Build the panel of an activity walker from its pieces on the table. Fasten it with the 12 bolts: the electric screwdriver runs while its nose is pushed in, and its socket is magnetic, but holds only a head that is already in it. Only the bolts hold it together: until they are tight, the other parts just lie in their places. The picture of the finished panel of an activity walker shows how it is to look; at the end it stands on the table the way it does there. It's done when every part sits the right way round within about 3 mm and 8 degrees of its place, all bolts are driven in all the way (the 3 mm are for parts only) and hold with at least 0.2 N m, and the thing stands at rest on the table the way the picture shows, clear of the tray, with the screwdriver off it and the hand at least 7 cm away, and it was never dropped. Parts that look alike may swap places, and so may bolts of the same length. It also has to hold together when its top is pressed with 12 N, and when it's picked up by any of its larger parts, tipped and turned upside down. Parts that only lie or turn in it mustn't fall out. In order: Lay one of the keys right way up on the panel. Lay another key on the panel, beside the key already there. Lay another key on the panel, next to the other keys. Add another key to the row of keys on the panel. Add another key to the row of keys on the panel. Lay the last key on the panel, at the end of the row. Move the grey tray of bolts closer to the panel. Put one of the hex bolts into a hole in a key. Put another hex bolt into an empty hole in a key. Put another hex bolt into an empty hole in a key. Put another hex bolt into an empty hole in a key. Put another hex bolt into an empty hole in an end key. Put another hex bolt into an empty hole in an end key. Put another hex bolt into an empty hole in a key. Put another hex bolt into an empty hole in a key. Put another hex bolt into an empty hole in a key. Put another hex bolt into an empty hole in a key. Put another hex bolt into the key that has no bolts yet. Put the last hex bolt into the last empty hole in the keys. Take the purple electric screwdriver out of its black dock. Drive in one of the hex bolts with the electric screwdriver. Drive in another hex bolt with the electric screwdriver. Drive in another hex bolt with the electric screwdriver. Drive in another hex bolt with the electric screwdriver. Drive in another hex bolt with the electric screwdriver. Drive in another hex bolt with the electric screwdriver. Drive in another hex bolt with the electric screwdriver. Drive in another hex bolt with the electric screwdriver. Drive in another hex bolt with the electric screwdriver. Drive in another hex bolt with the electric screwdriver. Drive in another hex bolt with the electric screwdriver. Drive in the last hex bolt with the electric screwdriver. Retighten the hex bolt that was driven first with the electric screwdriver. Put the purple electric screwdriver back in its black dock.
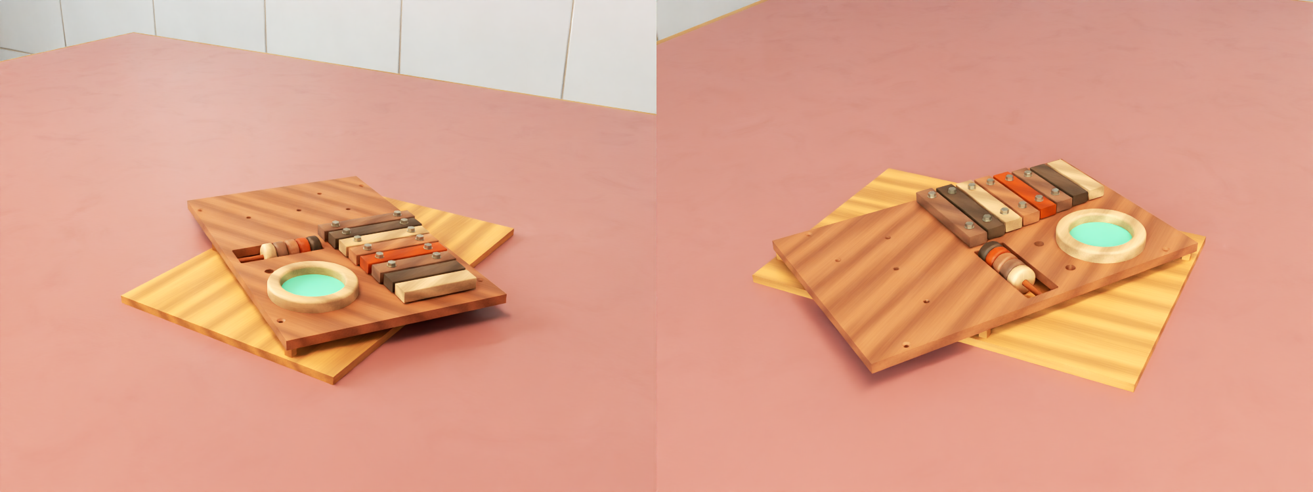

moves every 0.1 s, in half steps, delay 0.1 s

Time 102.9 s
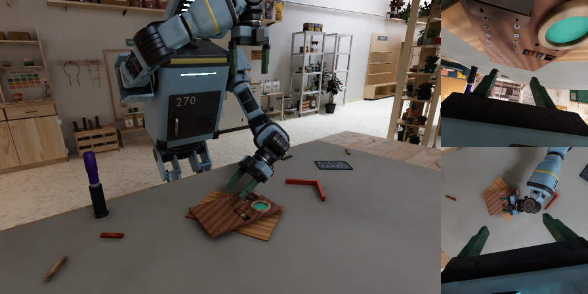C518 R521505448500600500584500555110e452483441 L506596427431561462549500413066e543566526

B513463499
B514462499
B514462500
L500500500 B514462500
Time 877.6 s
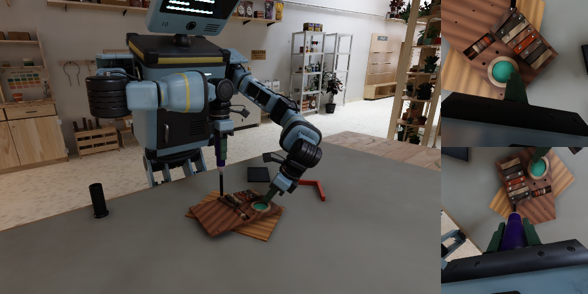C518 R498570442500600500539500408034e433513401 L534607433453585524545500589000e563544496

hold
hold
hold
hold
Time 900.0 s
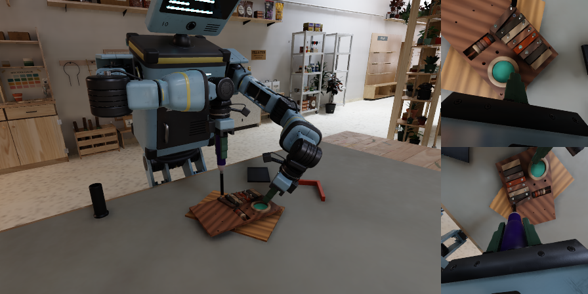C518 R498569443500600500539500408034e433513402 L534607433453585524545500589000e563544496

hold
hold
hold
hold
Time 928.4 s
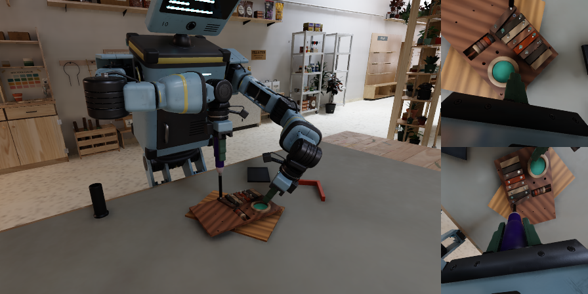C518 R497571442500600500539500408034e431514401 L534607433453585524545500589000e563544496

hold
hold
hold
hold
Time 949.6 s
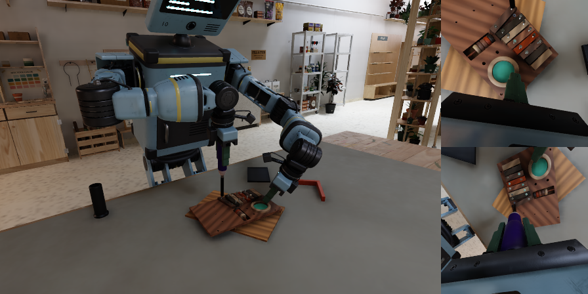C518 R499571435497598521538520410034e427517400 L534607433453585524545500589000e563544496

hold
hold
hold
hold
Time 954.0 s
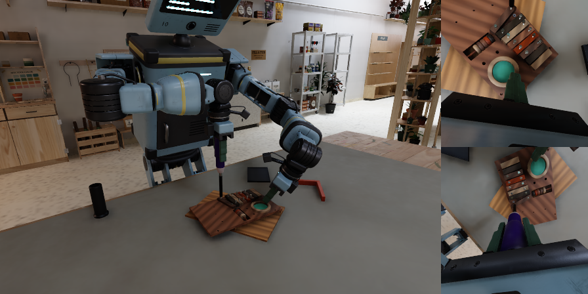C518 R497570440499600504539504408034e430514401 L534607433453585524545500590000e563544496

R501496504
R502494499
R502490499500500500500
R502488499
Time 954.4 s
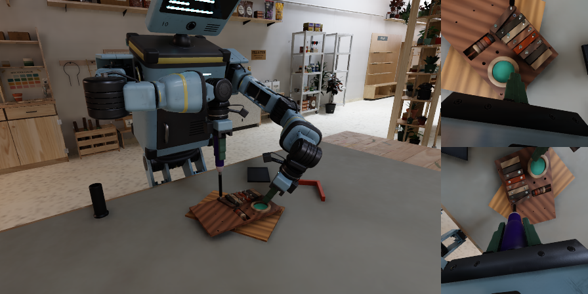C518 R497570442500600500539500408034e431513401 L534607433453585524545500590000e563544496

R502486499
R500482497
R499480498
R500482500
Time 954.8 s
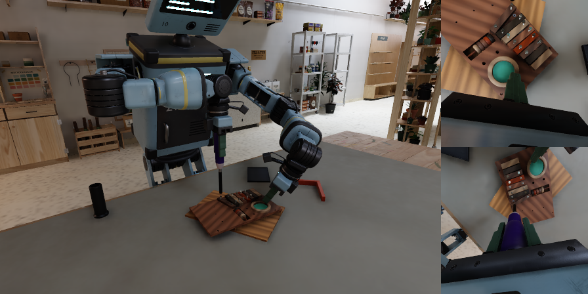C518 R497567442500600500539500408034e431512401 L534607433453585524545500590000e563544496

R502486499
R503492498
hold
hold
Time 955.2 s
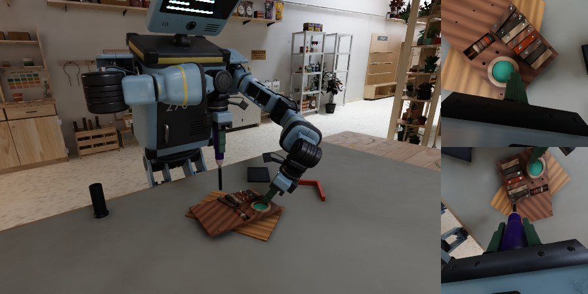C518 R497564442500600500539500408034e431510401 L534607433453585524545500590000e563544496

R500498500
hold
hold
hold
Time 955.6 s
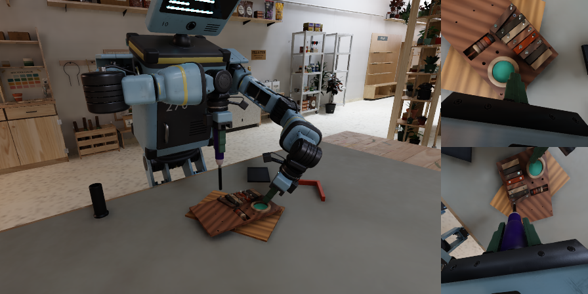C518 R497564442500600500539500408034e431510401 L534607433453585524545500590000e563544496

hold
hold
hold
hold
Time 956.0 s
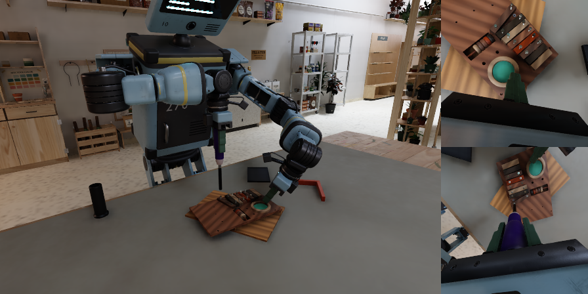C518 R497564442500600500539500408034e431510401 L534607433453585524545500590000e563544496

hold
hold
hold
hold
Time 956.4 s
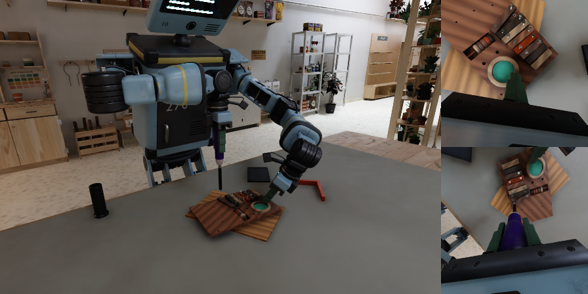C518 R497564442500600500539500408034e431510401 L534607433453585524545500590000e563544496

hold
hold
hold
hold
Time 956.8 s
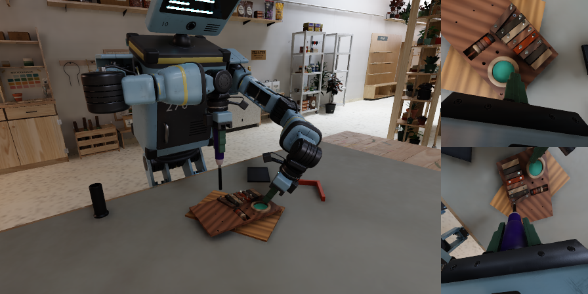C518 R497564442500600500539500408034e431510401 L534607433453585524545500590000e563544496

hold
hold
hold
hold
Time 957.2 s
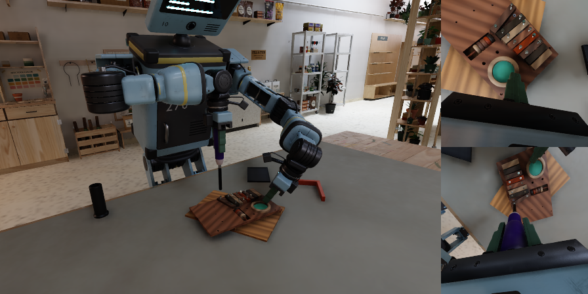C518 R497564442500600500539500408034e431510401 L534607433453585524545500590000e563544496

hold
hold
hold
hold
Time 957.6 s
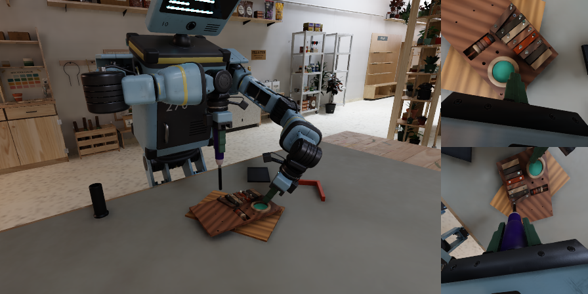C518 R497564442500600500539500408034e431510401 L534607433453585524545500590000e563544496

hold
hold
hold
hold
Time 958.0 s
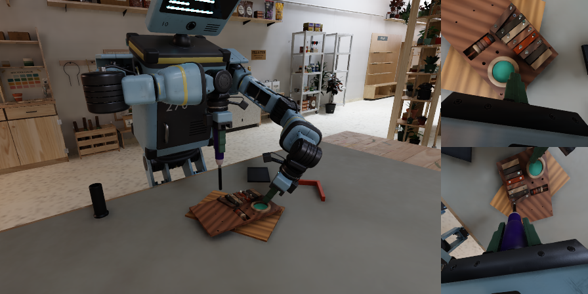C518 R497564442500600500539500408034e431510401 L534607433453585524545500590000e563544496

hold
hold
hold
hold
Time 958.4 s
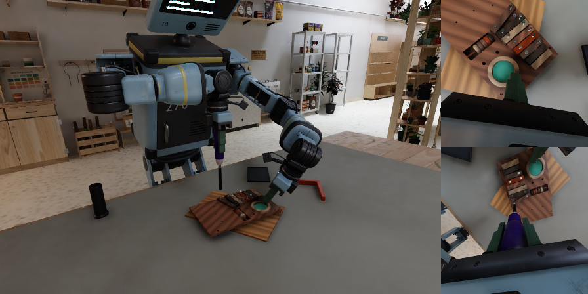C518 R497564442500600500539500408034e431510401 L534607433453585524545500590000e563544496

hold
hold
hold
hold
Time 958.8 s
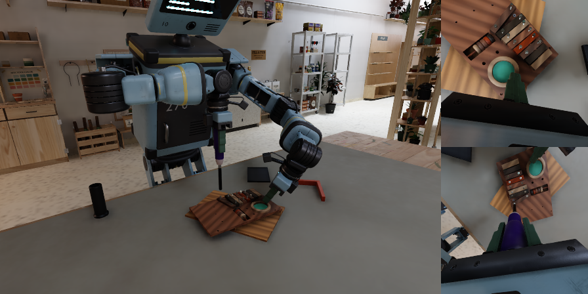C518 R497564442500600500539500408034e431510401 L534607433453585524545500590000e563544496

hold
hold
hold
hold
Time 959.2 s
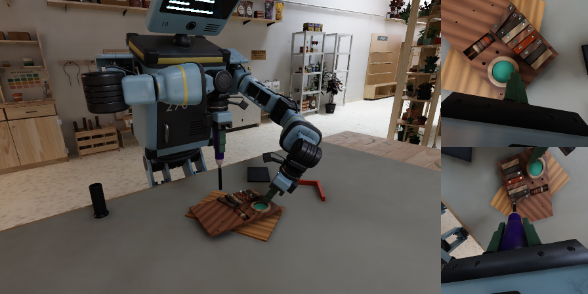C518 R497564442500600500539500408034e431510401 L534607433453585524545500590000e563544496

hold
hold
hold
hold
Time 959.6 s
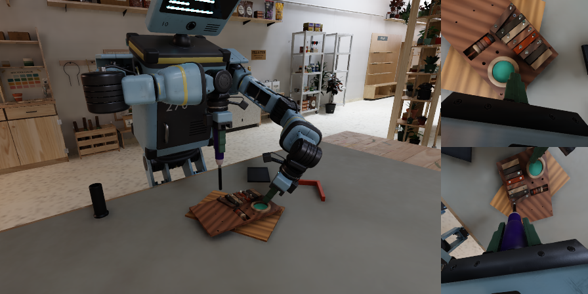C518 R497564442500600500539500408034e431510401 L534607433453585524545500590000e563544496

hold
hold
hold
hold
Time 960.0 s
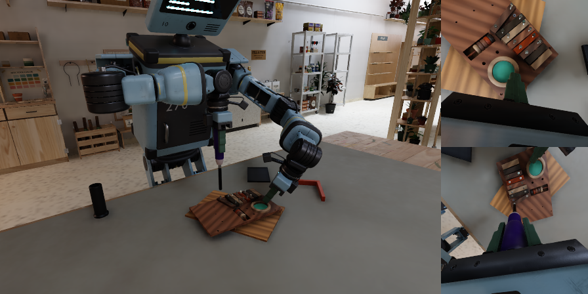C518 R497564442500600500539500408034e431510401 L534607433453585524545500590000e563544496

hold
hold
hold
hold
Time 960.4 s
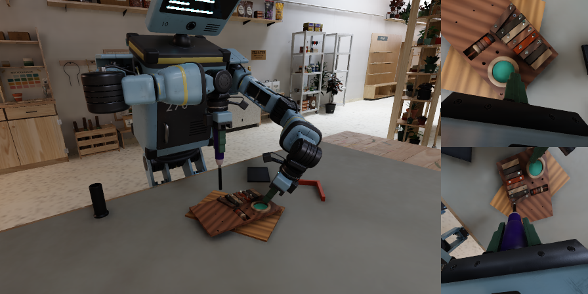C518 R497564442500600500539500408034e431510401 L534607433453585524545500590000e563544496

hold
hold
hold
hold
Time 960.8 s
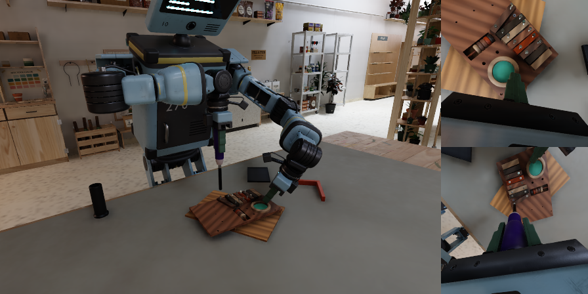C518 R497564442500600500539500408034e431510401 L534607433453585524545500590000e563544496

hold
hold
hold
hold
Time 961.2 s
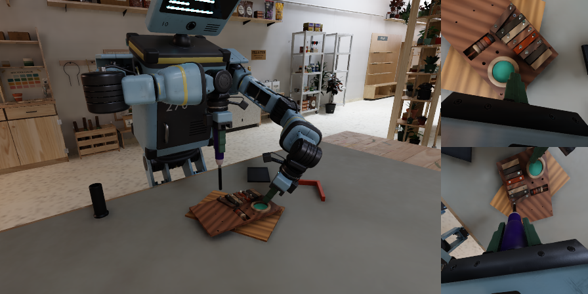C518 R497564442500600500539500408034e431510401 L534607433453585524545500590000e563544496

hold
hold
hold
hold
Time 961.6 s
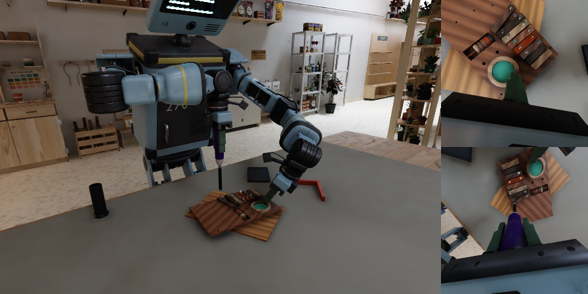C518 R497564442500600500539500408034e431510401 L534607433453585524545500590000e563544496

hold
hold
hold
hold
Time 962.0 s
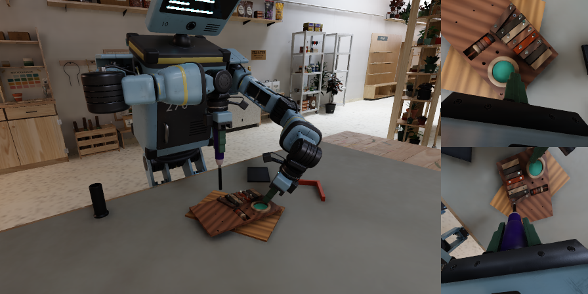C518 R497564442500600500539500408034e431510401 L534607433453585524545500590000e563544496

hold
hold
hold
hold
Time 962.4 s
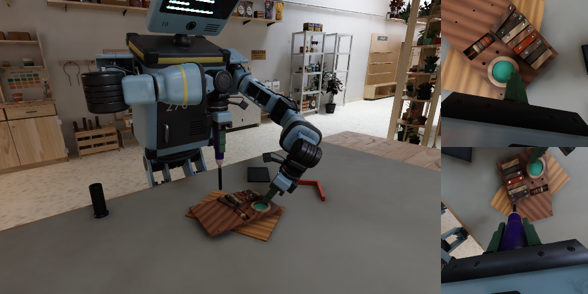C518 R497564442500600500539500408034e431510401 L534607433453585524545500589000e563544496

hold
hold
hold
hold
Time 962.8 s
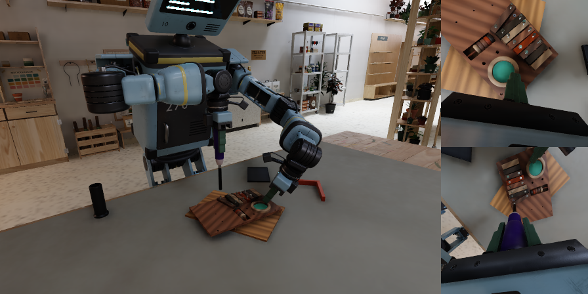C518 R497564442500600500539500408034e431510401 L534607433453585524545500589000e563544496

hold
hold
hold
hold
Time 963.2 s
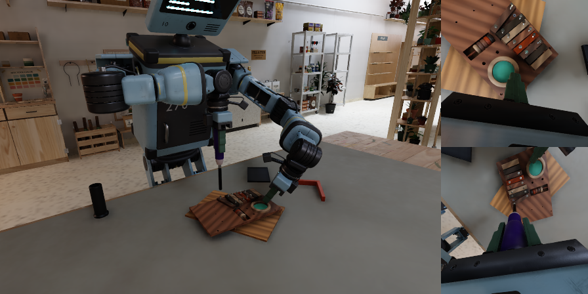C518 R497564442500600500539500408034e431510401 L534607433453585524545500589000e563544496

hold
hold
hold
hold
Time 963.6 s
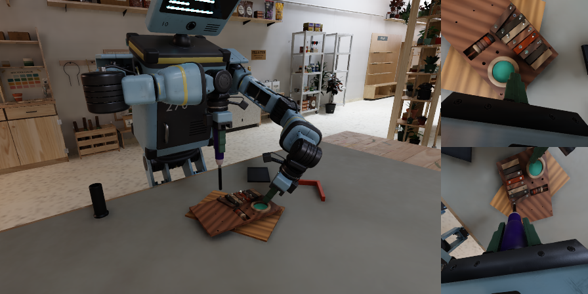C518 R497564442500600500539500408034e431510401 L534607433453585524545500589000e563544496

hold
hold
hold
hold
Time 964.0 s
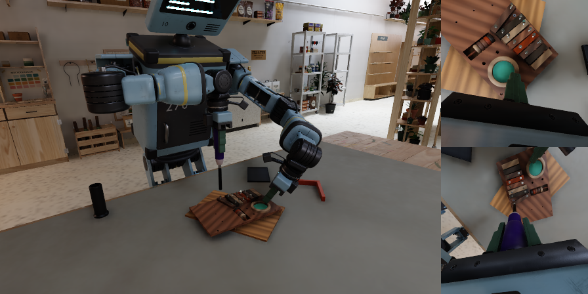C518 R497564442500600500539500408034e431510401 L534607433453585524545500589000e563544496

hold
hold
hold
hold
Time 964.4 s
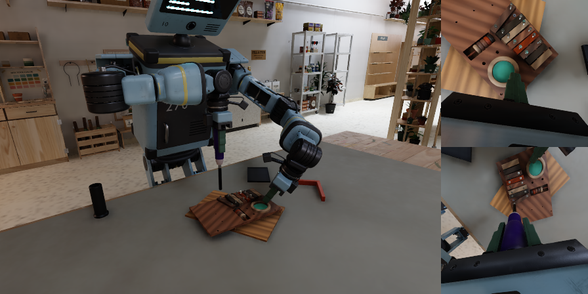C518 R497564442500600500539500408034e431510401 L534607433453585524545500589000e563544496

hold
hold
hold
hold
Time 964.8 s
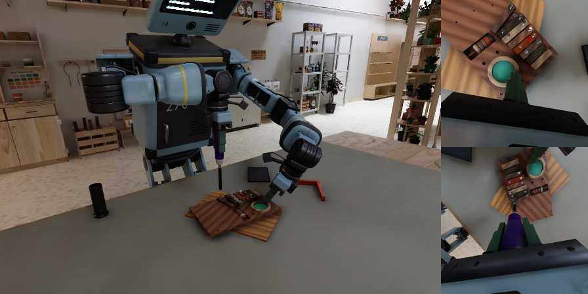C518 R497564442500600500539500408034e431510401 L534607433453585524545500589000e563544496

hold
hold
hold
hold
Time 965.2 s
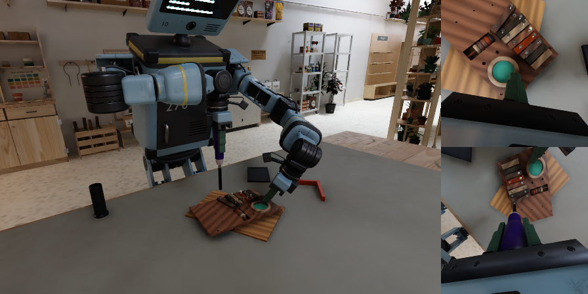C518 R497564442500600500539500408034e431510401 L534607433453585524545500589000e563544496

hold
hold
hold
hold
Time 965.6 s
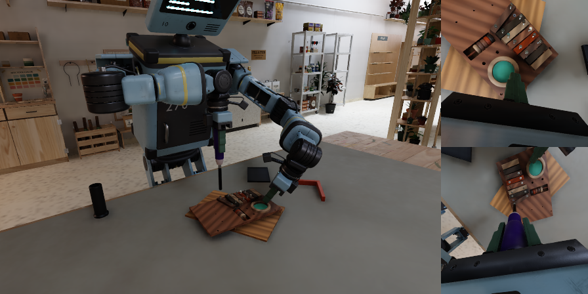C518 R497564442500600500539500408034e431510401 L534607433453585524545500589000e563544496

hold
hold
hold
hold
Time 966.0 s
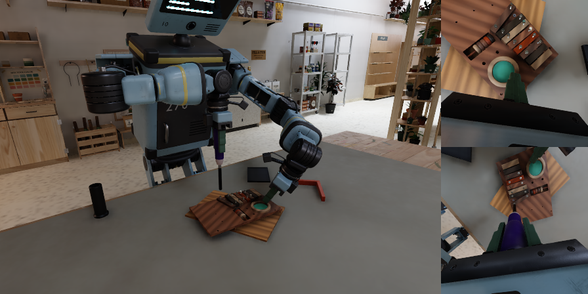C518 R497564442500600500539500408034e431510401 L534607433453585524545500589000e563544496

hold
hold
hold
hold
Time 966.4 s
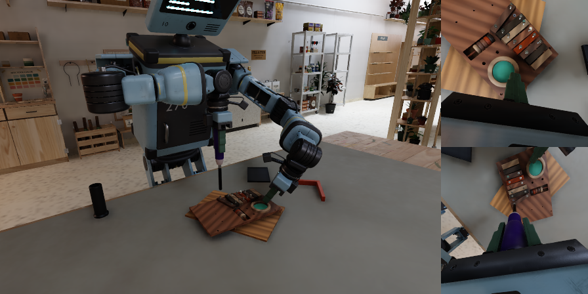C518 R497564442500600500539500408034e431510401 L534607433453585524545500589000e563544496

hold
hold
hold
hold
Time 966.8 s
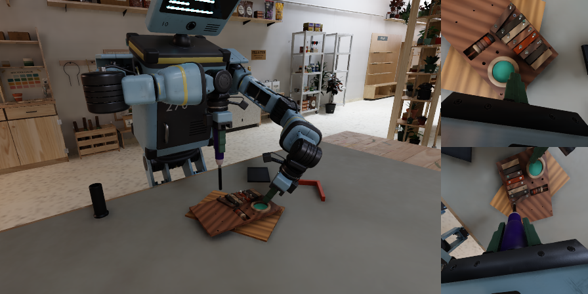C518 R497564442500600500539500408034e431510401 L534607433453585524545500589000e563544496

hold
hold
hold
hold
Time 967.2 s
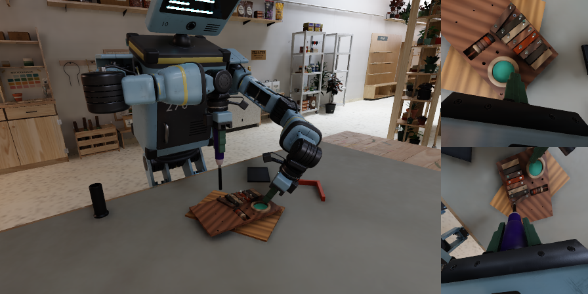C518 R497564442500600500539500408034e431510401 L534607433453585524545500589000e563544496

hold
hold
hold
hold
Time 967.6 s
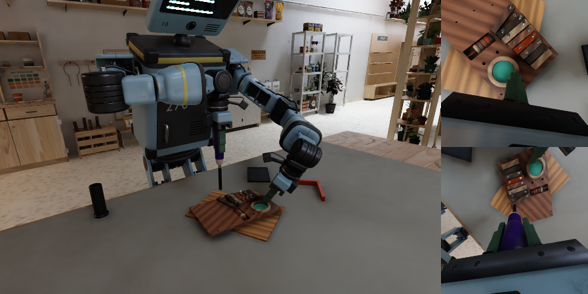C518 R497564442500600500539500408034e431510401 L534607433453585524545500589000e563544496

hold
hold
hold
hold
